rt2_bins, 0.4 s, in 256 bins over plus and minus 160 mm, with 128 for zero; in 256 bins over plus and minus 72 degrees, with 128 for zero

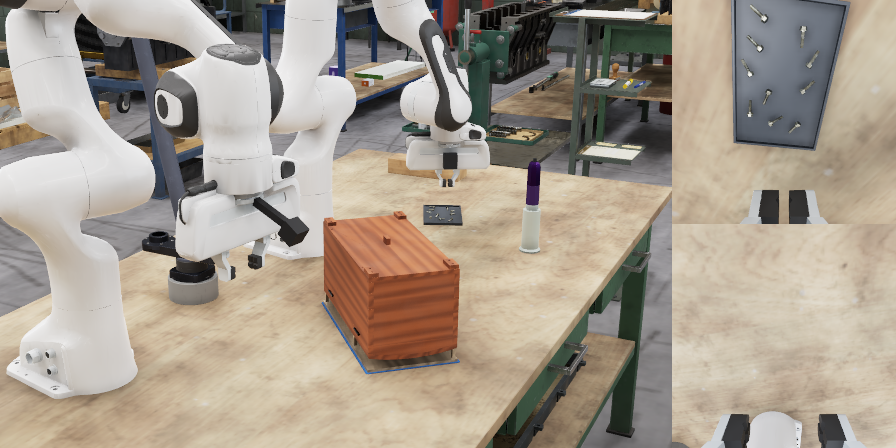R 440 -460 300, 0 -1 -100, -17 -99 1, 42. L 269 677 104, 0 -1 -100, 86 51 0, 6. Camera 1130 -1456 757, -46 83 -32, 88 48 -1

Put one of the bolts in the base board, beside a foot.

0 128 127 128 128 128 128 123 114 152 121 128 128 128 230
